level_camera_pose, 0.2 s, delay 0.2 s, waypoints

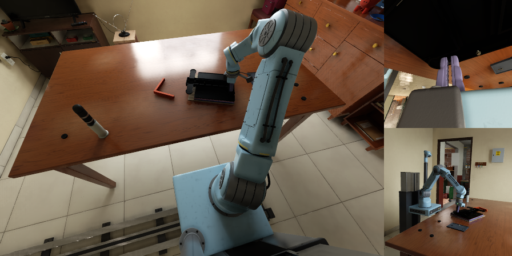R 222 561 621, 16 98 -7, 39 0 92, 6. Base. Camera 622, 0 84 54, 100 0 0
R555640405516598493539500592006 B500500500

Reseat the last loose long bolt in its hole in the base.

R555641405516598493540500592000
